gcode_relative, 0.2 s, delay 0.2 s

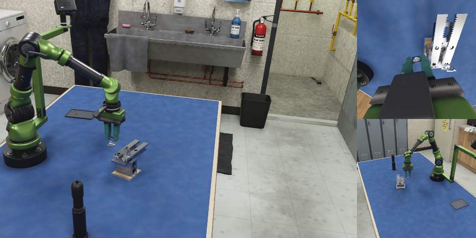R 372 27 136, 0 0 -100, 98 -18 0, 25. Camera 770 -1210 832, -10 90 -42, 99 14 6

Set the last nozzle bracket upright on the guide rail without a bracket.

G91 G1 X13.6 Y-11.3 Z-7.9 A0.1 B-0.5 C-2.8 S0.0
